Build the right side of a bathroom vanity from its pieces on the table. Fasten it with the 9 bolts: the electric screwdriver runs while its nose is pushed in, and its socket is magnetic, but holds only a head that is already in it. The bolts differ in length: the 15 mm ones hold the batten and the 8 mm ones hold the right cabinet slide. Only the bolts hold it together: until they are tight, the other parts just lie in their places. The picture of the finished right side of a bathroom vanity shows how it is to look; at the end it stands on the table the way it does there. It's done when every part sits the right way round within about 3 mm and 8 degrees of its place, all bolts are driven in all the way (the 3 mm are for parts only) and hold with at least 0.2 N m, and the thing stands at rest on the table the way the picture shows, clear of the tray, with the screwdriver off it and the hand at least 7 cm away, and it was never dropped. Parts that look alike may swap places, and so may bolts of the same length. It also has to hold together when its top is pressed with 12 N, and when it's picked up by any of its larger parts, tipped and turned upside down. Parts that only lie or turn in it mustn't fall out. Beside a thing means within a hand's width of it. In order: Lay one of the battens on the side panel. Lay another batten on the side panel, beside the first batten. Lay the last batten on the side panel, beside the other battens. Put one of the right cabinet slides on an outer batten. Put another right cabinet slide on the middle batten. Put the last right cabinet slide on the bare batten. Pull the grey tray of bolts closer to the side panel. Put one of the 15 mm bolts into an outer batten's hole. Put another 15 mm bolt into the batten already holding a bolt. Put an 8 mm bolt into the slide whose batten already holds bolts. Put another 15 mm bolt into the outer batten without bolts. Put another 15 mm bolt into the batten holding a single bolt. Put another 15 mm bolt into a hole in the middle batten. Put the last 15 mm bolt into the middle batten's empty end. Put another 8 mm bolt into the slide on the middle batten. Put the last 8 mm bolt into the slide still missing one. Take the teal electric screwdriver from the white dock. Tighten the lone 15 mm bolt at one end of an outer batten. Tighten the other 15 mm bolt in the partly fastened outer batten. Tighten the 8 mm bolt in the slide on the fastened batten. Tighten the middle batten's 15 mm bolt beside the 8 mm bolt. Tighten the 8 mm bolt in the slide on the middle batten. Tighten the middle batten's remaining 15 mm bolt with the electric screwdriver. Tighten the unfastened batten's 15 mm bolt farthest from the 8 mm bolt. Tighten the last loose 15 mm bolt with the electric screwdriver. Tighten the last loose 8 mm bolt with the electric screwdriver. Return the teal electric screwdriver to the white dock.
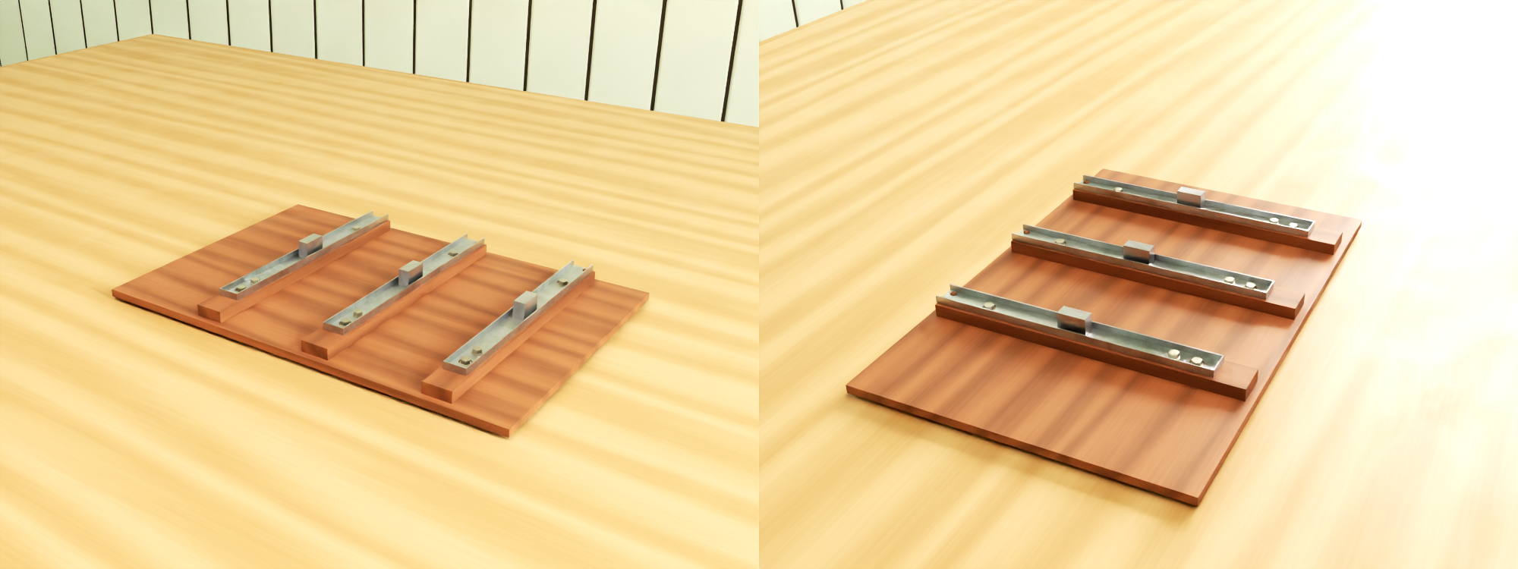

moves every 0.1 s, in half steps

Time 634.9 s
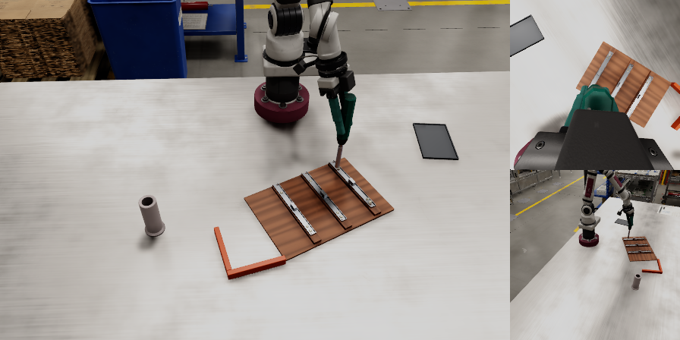C546 R557666447529593479440501420028

hold
hold
hold
hold
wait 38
R499502502
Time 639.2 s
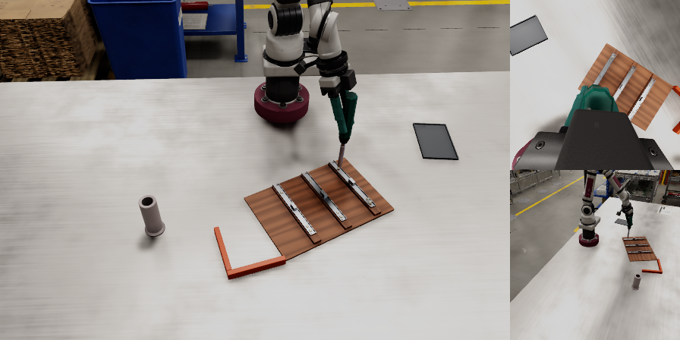C546 R559666448531593479442501419028

R498506504
R498506504
hold
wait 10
R500500500
R501504498
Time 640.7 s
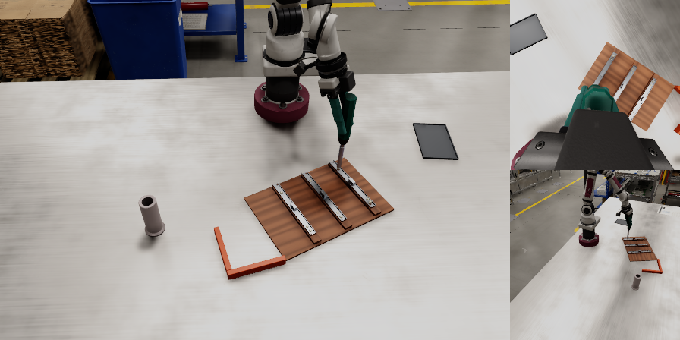C546 R559668449531593479442501419028

R501506498
R500504500
R502504501
R502504501
R502506501
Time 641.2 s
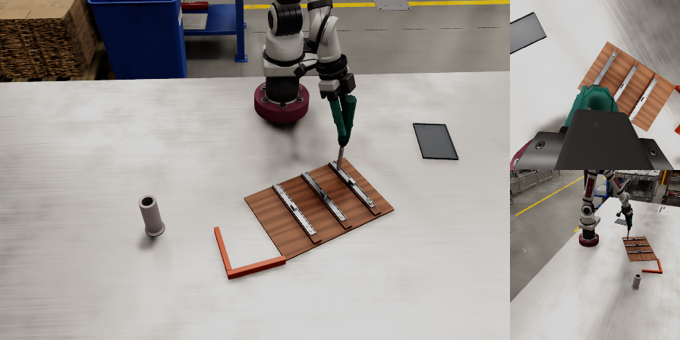C546 R559669449530593479442501419028

R500508500
R500508500
hold
R503506499
hold
